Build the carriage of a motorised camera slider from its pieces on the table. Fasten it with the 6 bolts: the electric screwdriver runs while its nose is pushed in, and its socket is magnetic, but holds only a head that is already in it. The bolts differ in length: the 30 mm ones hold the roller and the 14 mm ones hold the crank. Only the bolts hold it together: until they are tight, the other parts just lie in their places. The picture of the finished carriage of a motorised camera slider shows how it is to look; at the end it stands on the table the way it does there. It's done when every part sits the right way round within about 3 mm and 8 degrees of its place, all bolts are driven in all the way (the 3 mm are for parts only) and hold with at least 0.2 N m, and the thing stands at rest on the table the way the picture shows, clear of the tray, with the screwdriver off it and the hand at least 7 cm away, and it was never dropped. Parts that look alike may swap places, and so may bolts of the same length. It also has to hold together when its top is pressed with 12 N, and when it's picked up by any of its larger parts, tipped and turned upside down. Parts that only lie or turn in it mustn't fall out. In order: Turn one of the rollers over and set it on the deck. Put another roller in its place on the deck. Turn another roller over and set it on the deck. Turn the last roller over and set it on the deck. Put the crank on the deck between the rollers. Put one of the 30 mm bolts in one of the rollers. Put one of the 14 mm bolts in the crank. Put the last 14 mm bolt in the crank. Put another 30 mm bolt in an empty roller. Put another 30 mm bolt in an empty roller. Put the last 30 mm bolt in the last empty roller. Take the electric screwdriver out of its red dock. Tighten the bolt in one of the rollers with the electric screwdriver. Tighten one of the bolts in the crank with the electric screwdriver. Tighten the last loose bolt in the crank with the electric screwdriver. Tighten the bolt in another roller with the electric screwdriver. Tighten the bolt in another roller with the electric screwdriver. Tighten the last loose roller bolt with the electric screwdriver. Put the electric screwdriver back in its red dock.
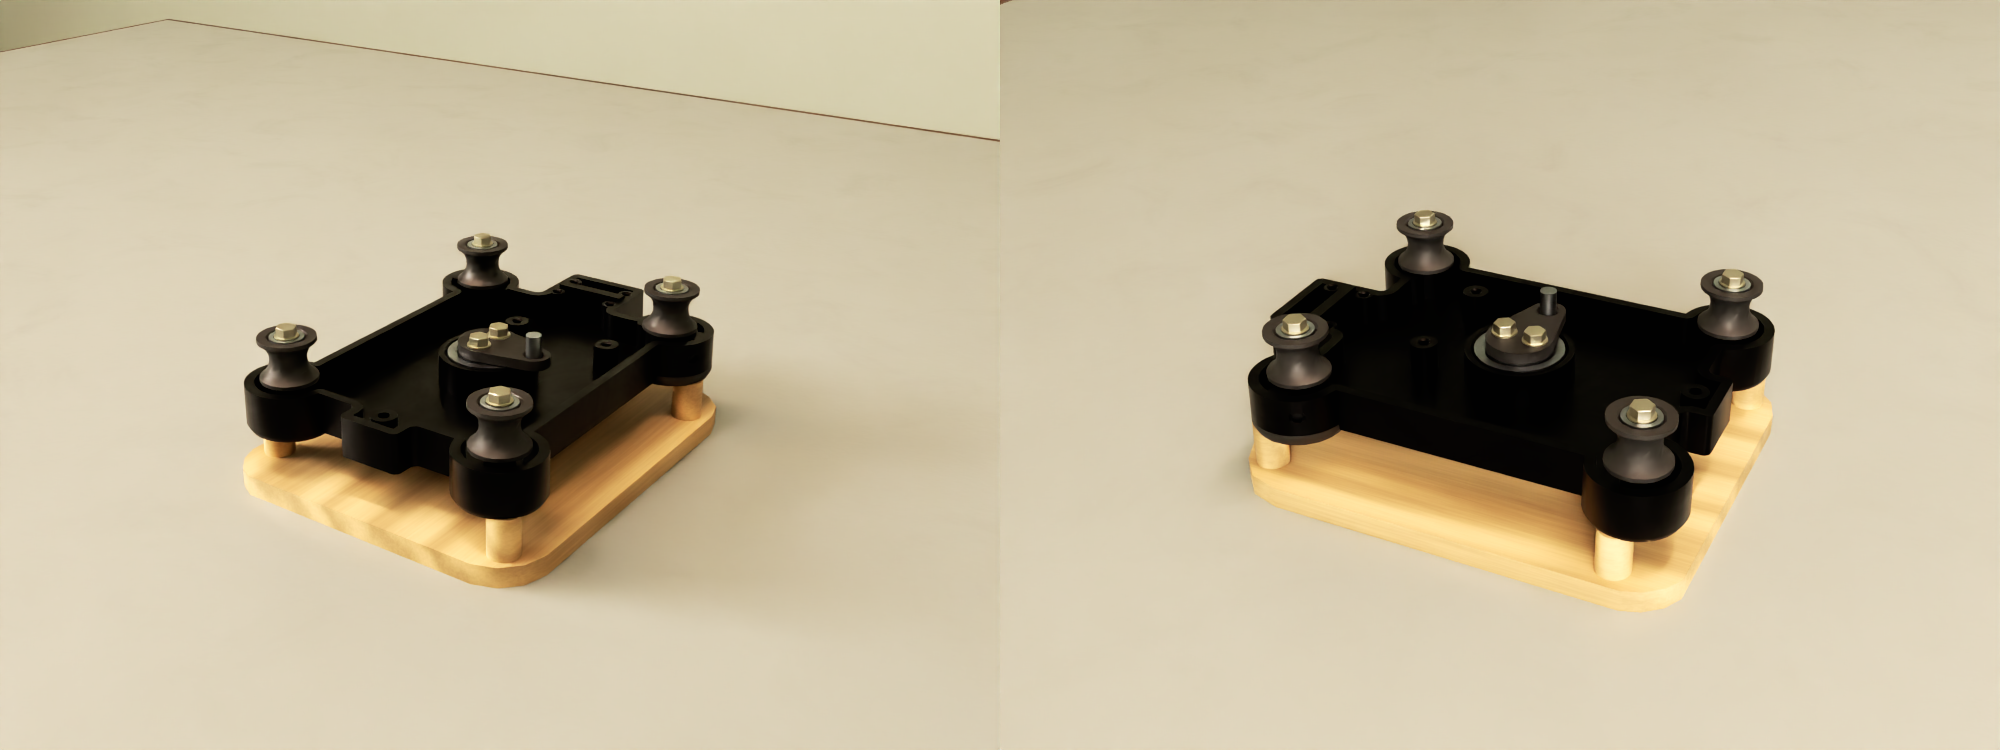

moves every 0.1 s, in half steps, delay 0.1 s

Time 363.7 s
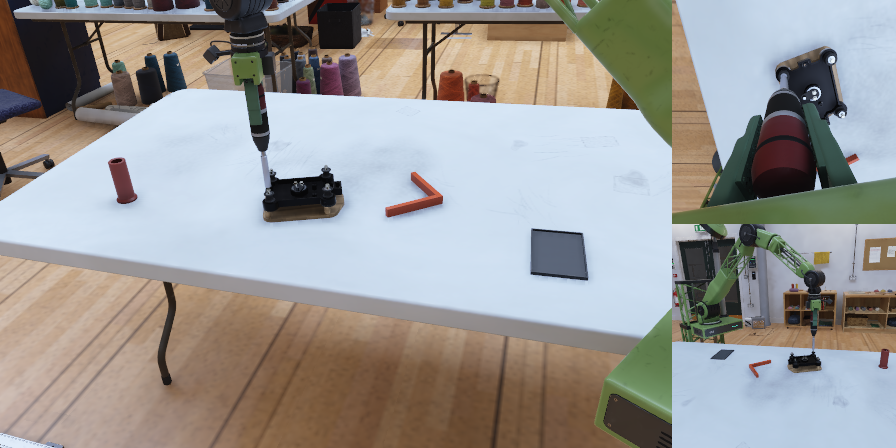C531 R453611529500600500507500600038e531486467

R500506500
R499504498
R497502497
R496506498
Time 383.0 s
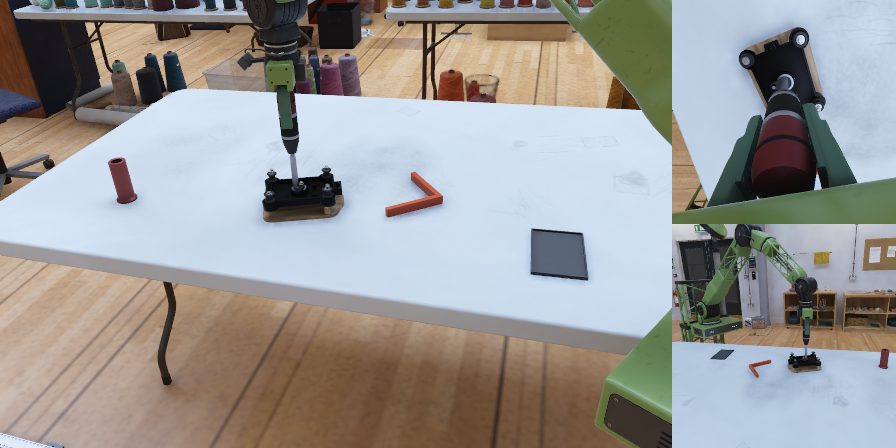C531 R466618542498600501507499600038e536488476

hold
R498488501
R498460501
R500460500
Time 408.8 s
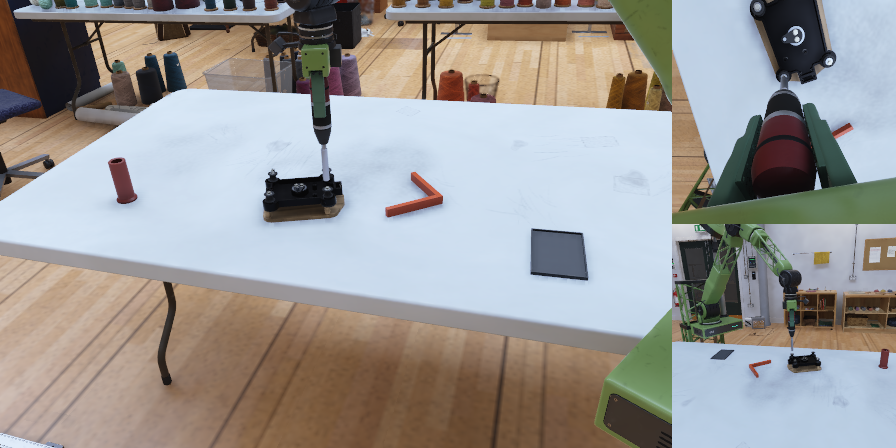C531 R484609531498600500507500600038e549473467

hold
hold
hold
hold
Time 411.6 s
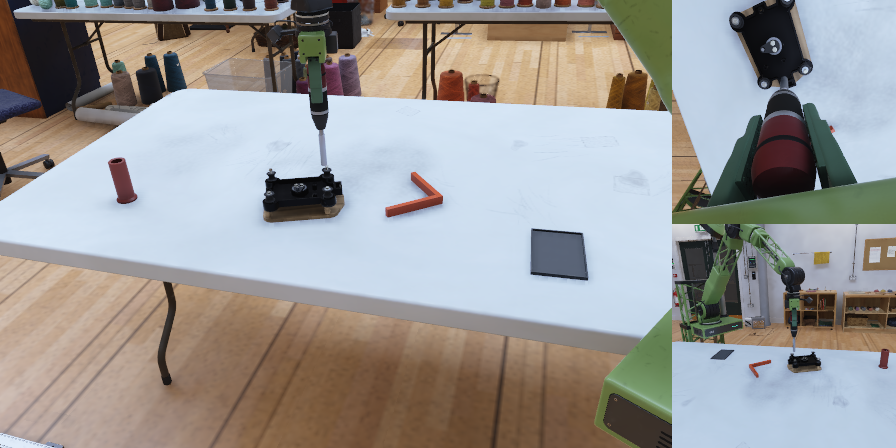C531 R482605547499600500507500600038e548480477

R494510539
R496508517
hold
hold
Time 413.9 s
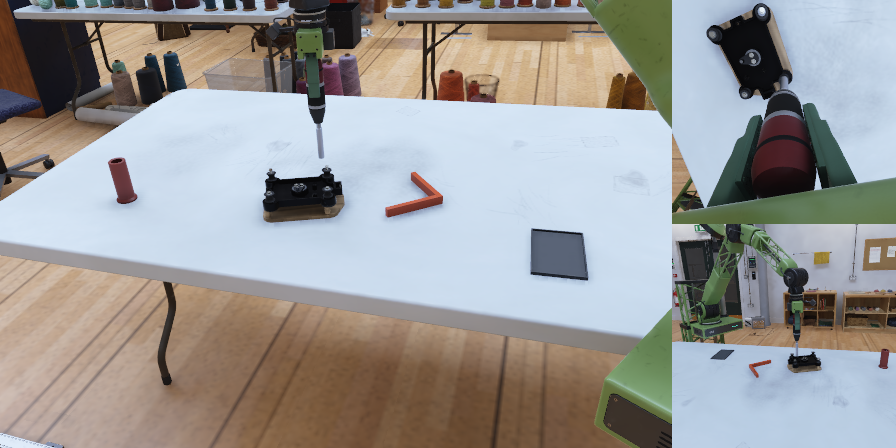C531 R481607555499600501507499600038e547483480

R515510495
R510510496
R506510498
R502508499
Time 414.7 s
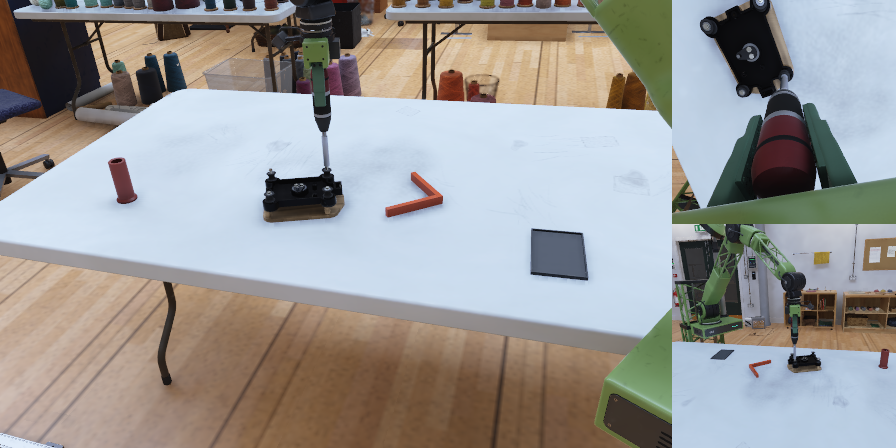C531 R483612554499600500507500600038e548484481

R497504503
R495506504
R497508503
R498510501
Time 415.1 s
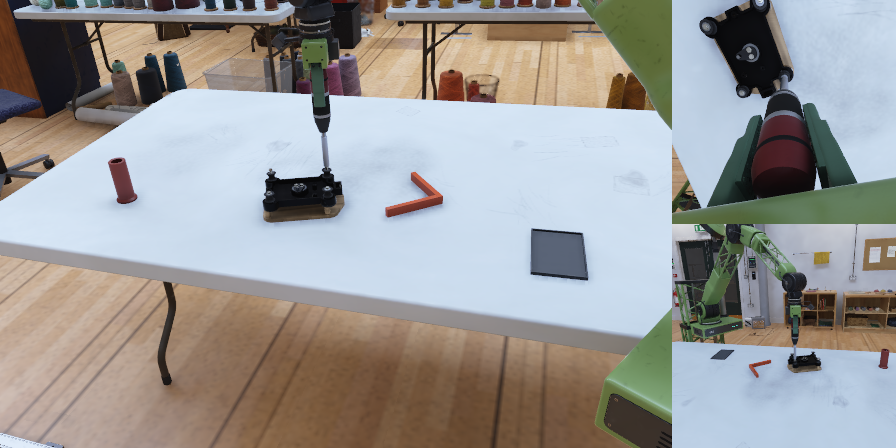C531 R483612554499600500507500600038e547484481

R498512501
R500514503
hold
hold
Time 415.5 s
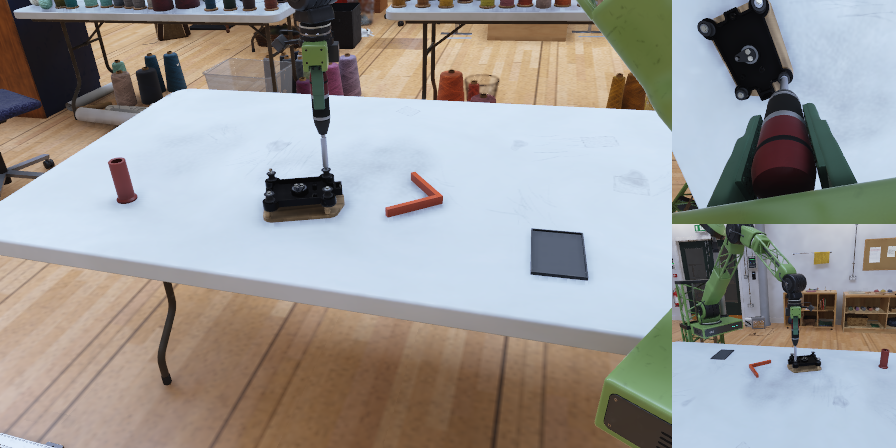C531 R483613554498600500507500600038e547485482

R500508500
hold
hold
hold
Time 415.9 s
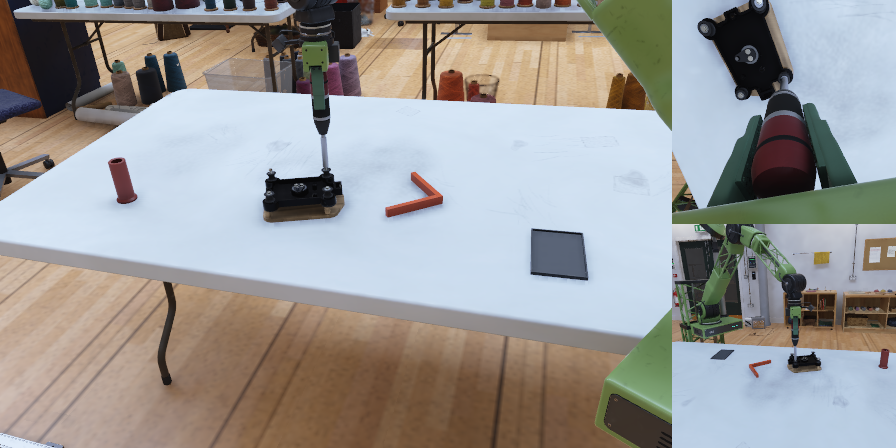C531 R483613554499600500507500600038e547485482

hold
R500508500
hold
R500508500
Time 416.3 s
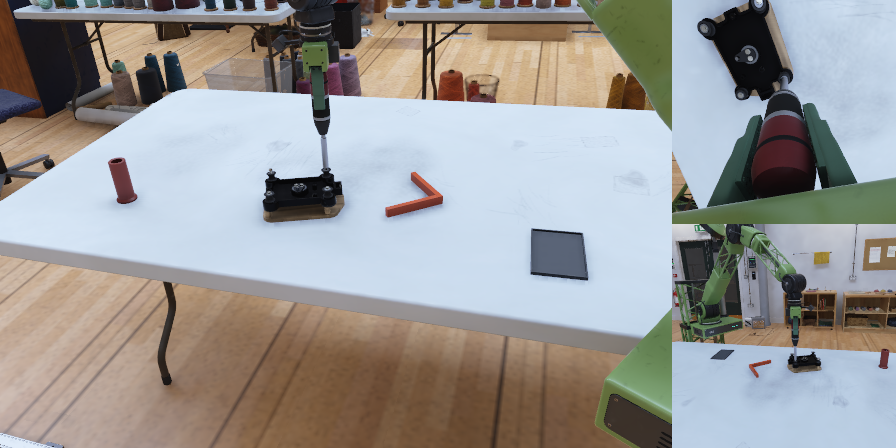C531 R483613554499600500507500600038e547485482

hold
R500508500
hold
hold
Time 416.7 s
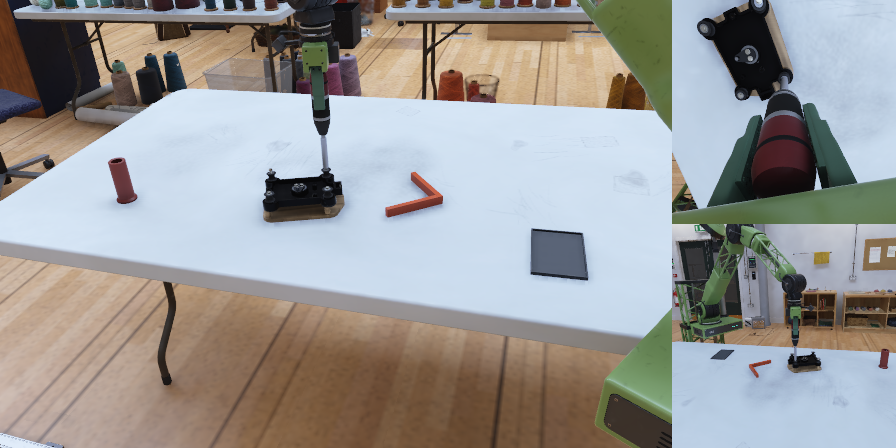C531 R483614554499600500507500600038e547485482

R500508500
hold
R500510500
hold
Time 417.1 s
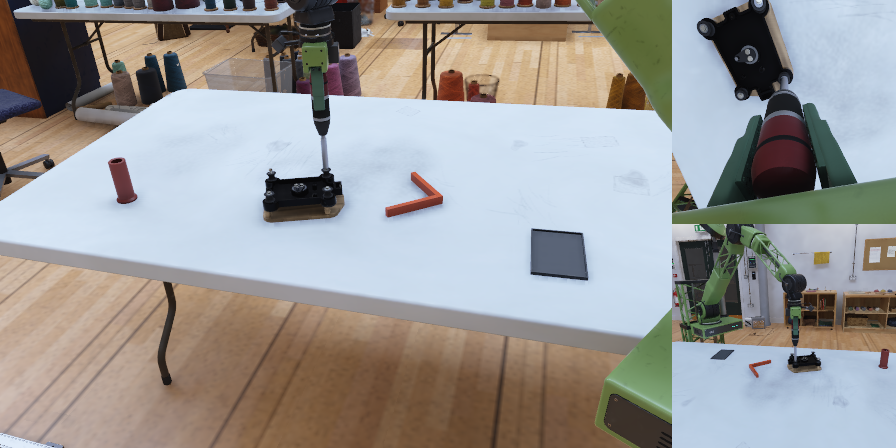C531 R483614554499600501507500600038e547485482

hold
hold
hold
hold
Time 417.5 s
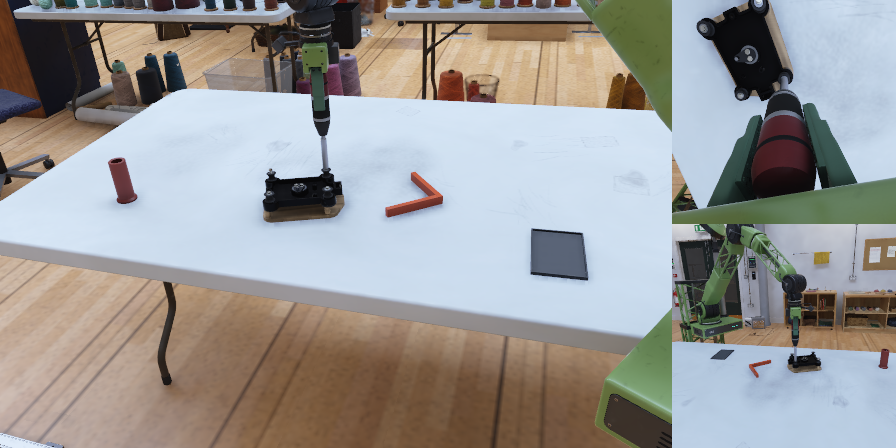C531 R483614554499600500507500600038e547485482

R500508500
hold
R500510500
hold
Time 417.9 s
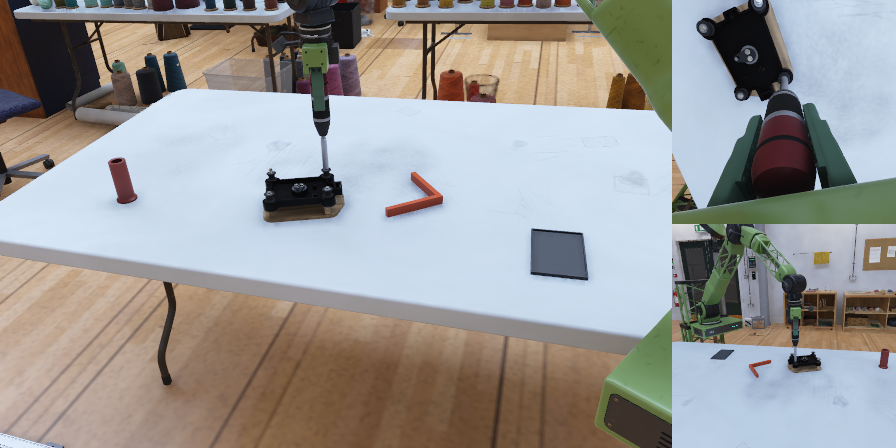C531 R483614554499600500507500600038e547485482

hold
hold
hold
hold
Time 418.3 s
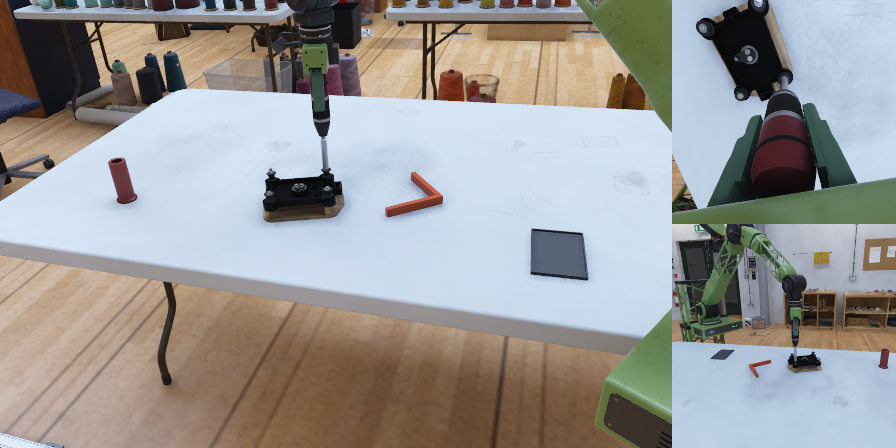C531 R483614554499600500507500600038e547485482

R500510500
hold
hold
hold
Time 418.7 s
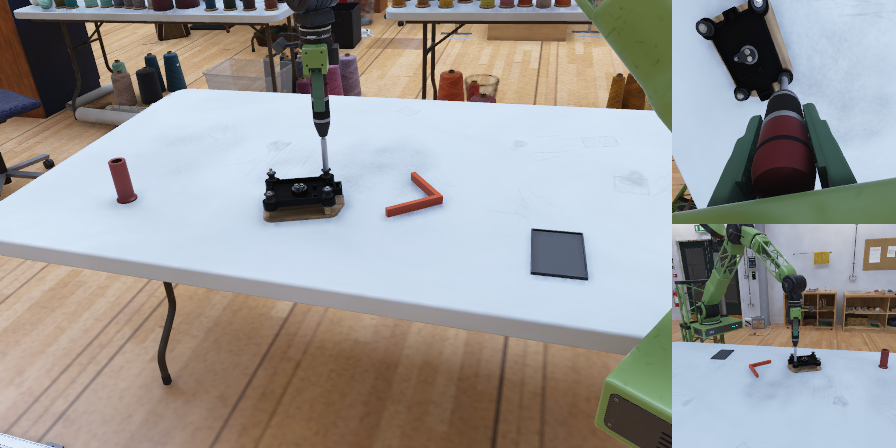C531 R483615554499600501507500600038e546485482

hold
hold
hold
hold
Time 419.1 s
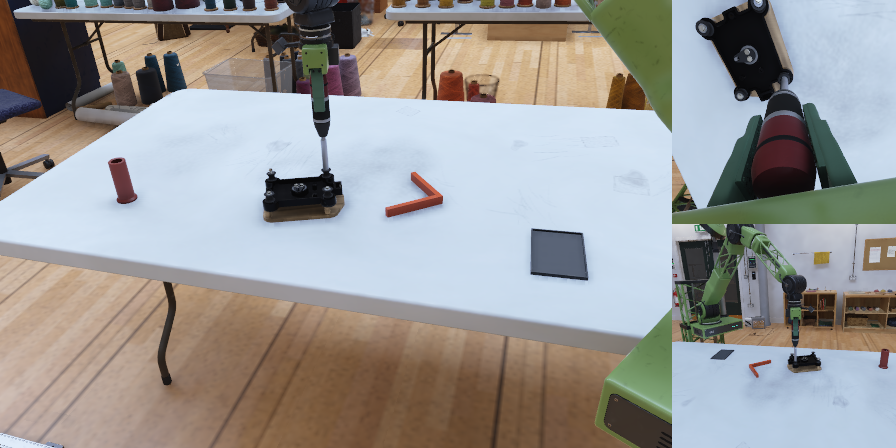C531 R483615554499600500507500600038e546485482

R500510500
hold
hold
hold
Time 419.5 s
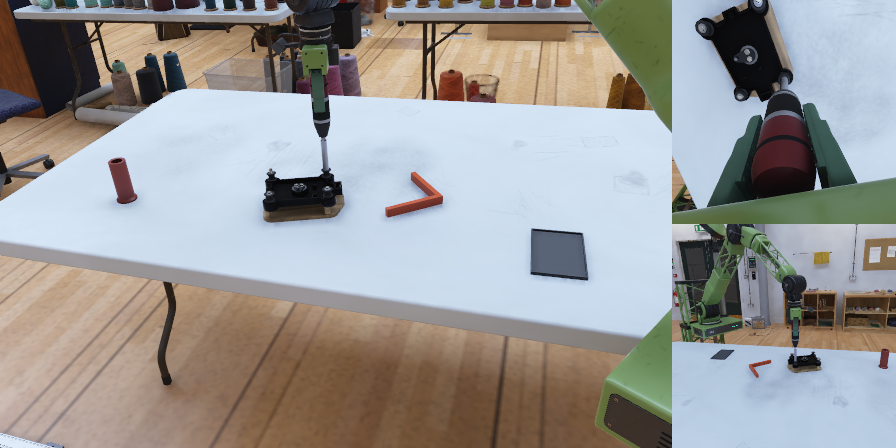C531 R482615554499600501507500600038e546485482

hold
hold
hold
hold
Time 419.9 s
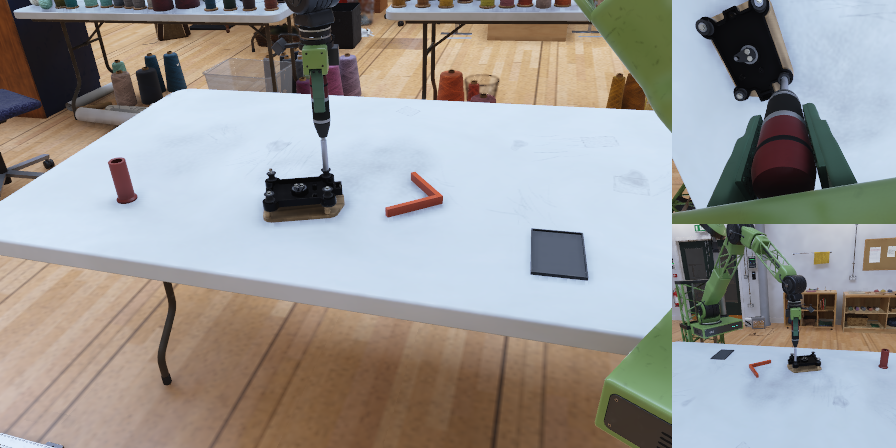C531 R483615554499600500506500600038e546485482

hold
hold
hold
hold
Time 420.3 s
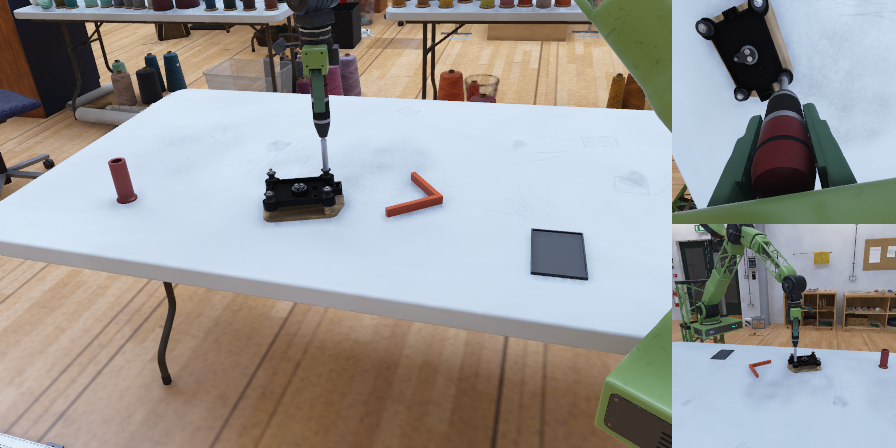C531 R483615554499600500507500600038e546486482

R500500500
R500474500
R500456500
R499464498
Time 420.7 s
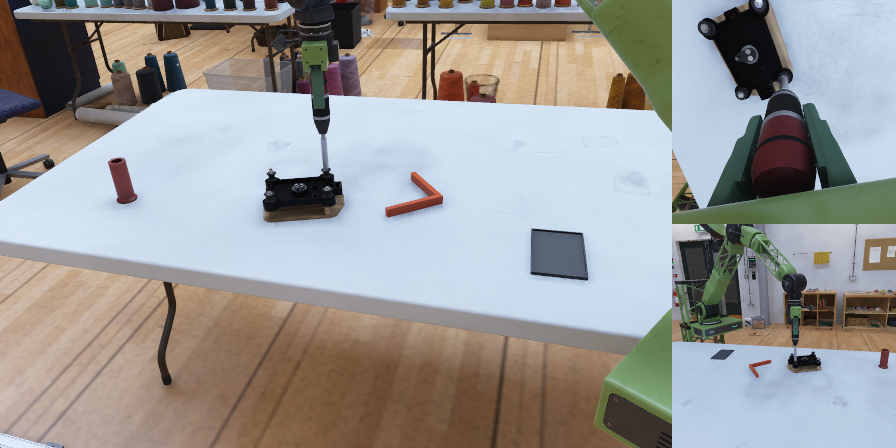C531 R483612554499600500507500600038e547485482

hold
R500500500
hold
hold
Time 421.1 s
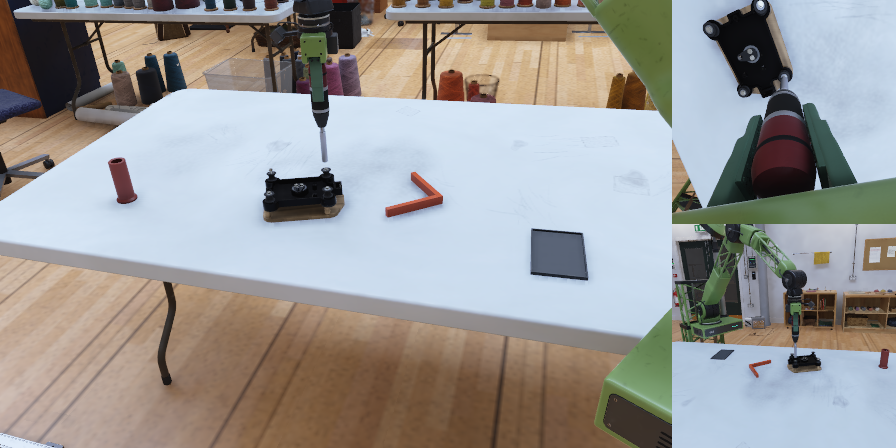C531 R482609554499600501507500600038e548483480

hold
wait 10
R494492500
R484486500
R463484500
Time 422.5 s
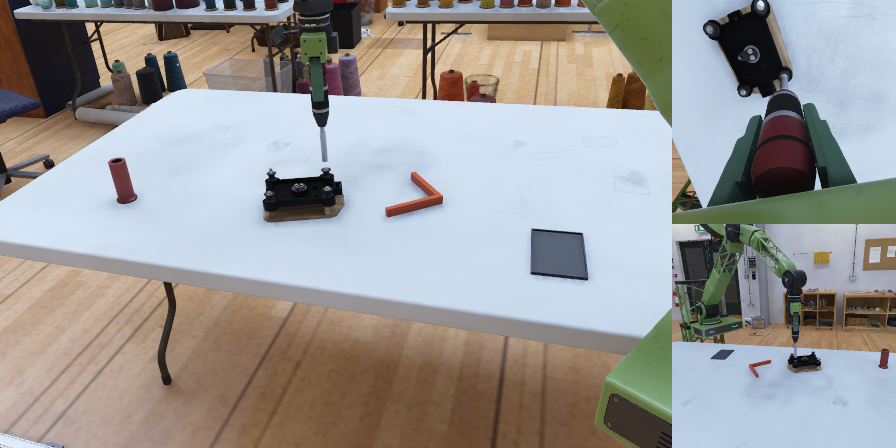C531 R482609554499600501507500600038e548483480

R439488500
R419492499
R406492499
R405492498
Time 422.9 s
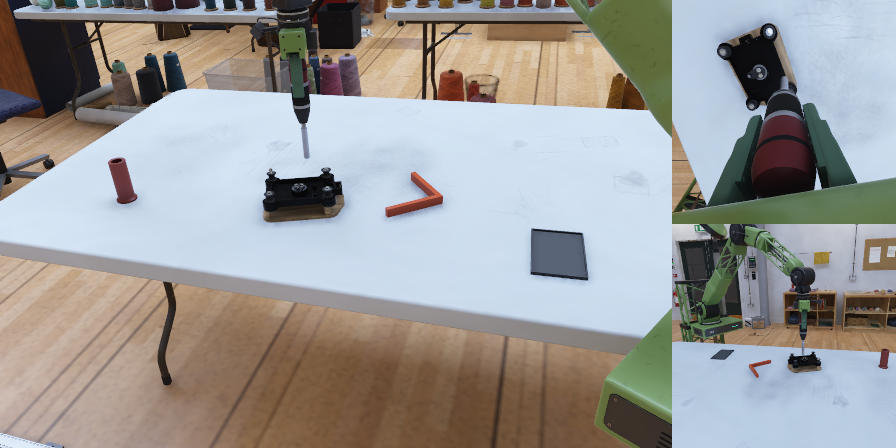C531 R470606554499600500507500600038e541487480

R412496497
R435502498
R460508500
R482508500
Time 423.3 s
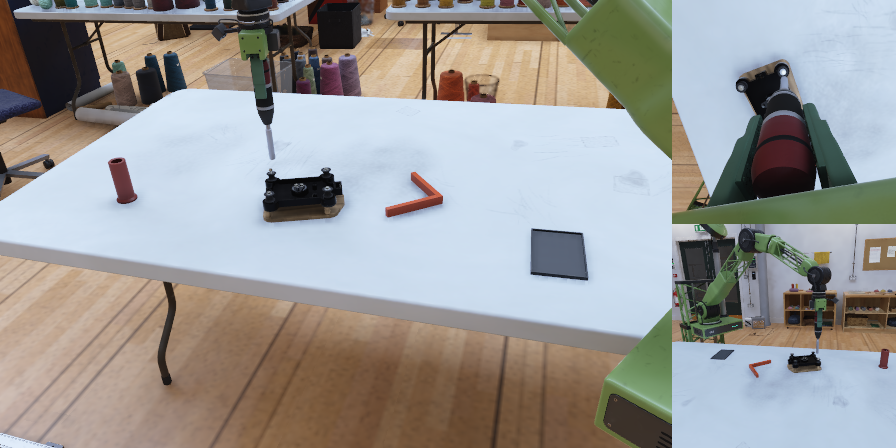C531 R452606554499600501507499600038e531496480

hold
hold
R500496500
hold
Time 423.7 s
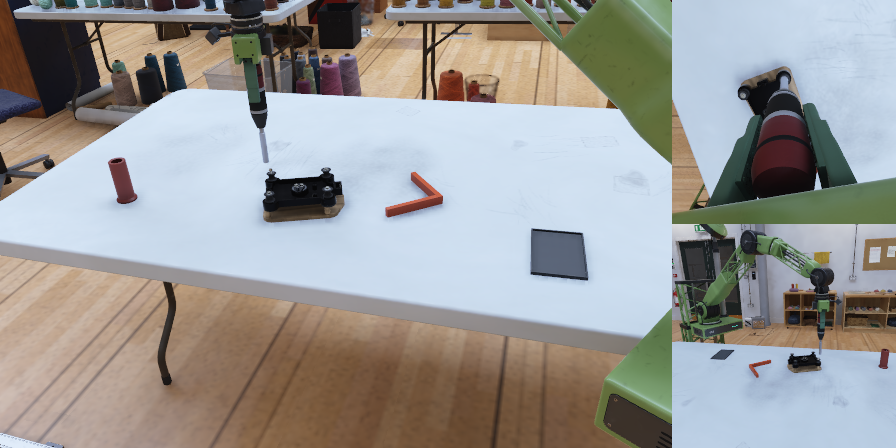C531 R450607554499600501507499600038e529498481

hold
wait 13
R503498500
R508502501
R511506501
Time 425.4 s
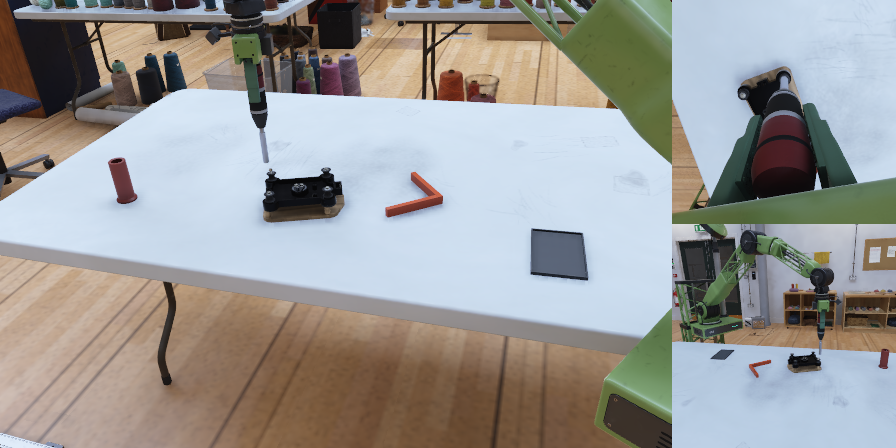C531 R450608554499600501507499600038e529498481

R508508501
R506510500
R503510500
R501508502
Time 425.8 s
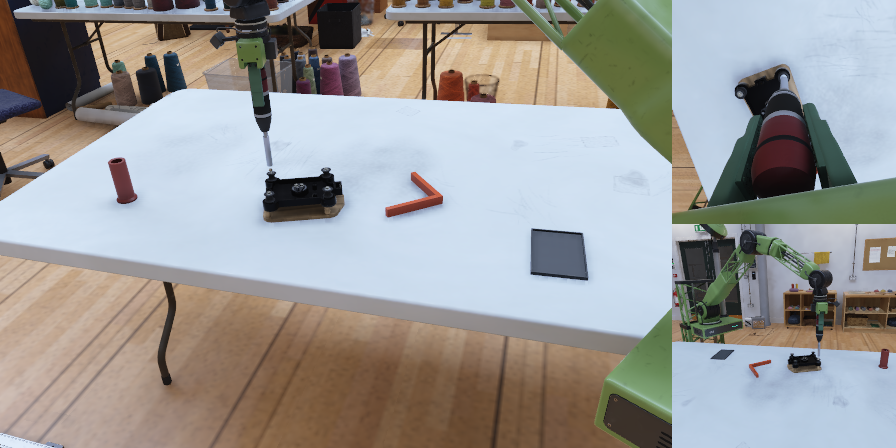C531 R451610554499600501507499600038e529498481

R500506500
R502506499
R502504496
R500502494
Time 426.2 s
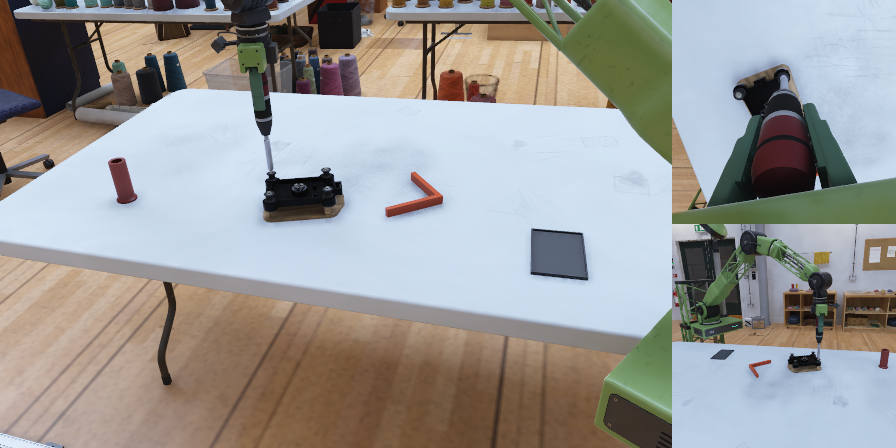C531 R452612554499600501507499600038e529499482

R502502493
R502502496
R502504499
R500508500
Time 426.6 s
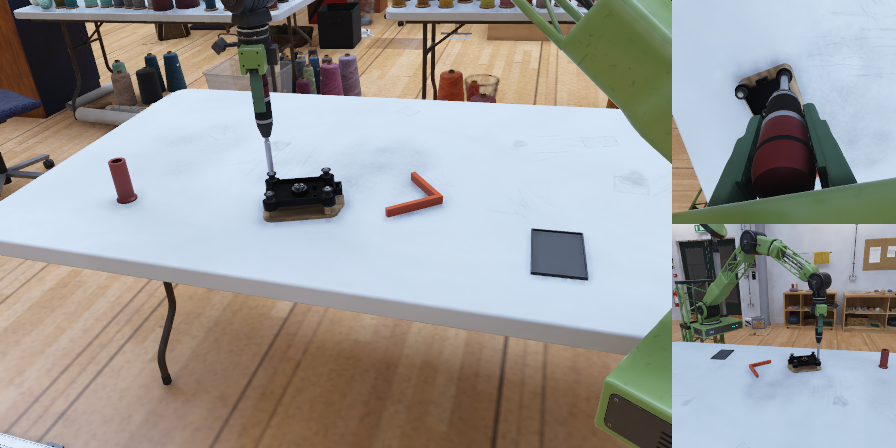C531 R452612553499600501507499600038e529498481

R500510500
R500510500
hold
hold
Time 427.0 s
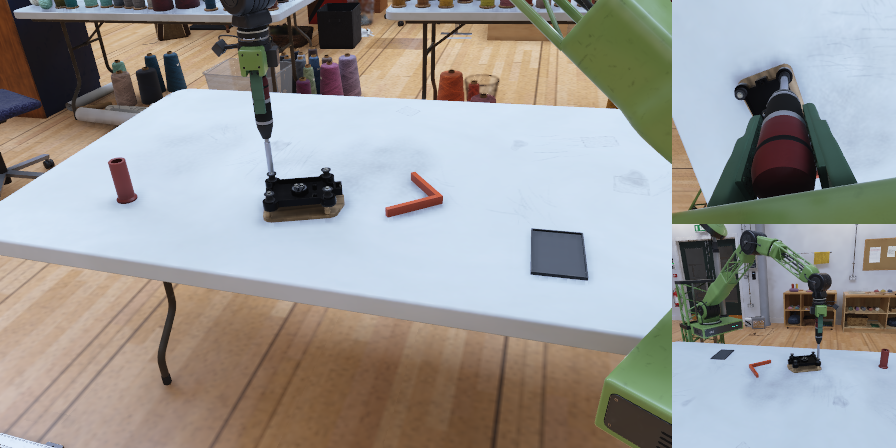C531 R452613553499600501507499600038e529499481

hold
hold
hold
hold
